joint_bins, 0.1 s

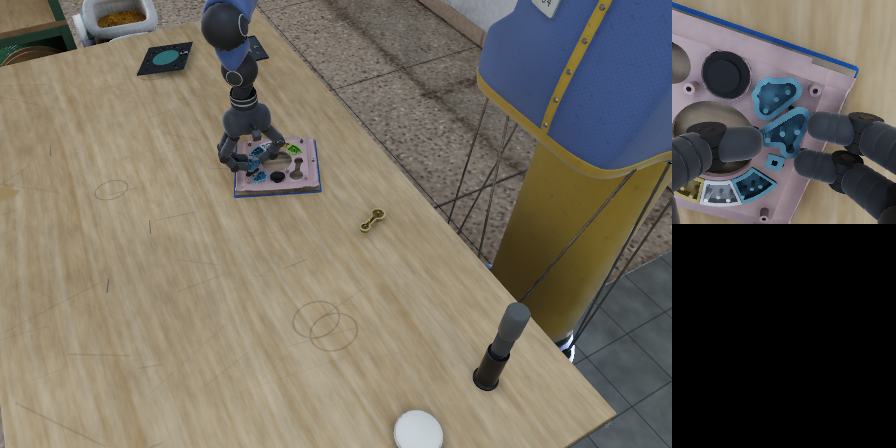R joints 88 61 -112 115 -68 -11 148, 608 -399 814, 0 0 -100, 99 -11 0, 25, tips 0 -26 159, 15 25 160, -15 18 160. Torso joints 756. Base. Camera 876 565 1696, -31 -59 -75, -89 45 1

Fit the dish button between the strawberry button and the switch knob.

127 128 128 127 128 128 134 18 128 128 128 128 128 128 128 128 128 128 128 128 128
